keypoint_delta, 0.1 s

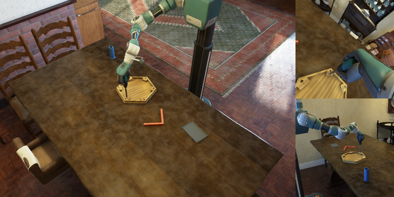R -175 1062 1169, 1 100 0, -73 1 -69, 26, tips 15 25 124, 23 66 125, 6 67 125, -10 43 56, -22 42 51. Base. Camera 2011, -1 72 69, 100 2 0

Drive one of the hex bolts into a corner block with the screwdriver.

R501507500488500490510499510t502530489i498485495m500485494r500500500l500500500 B500500500
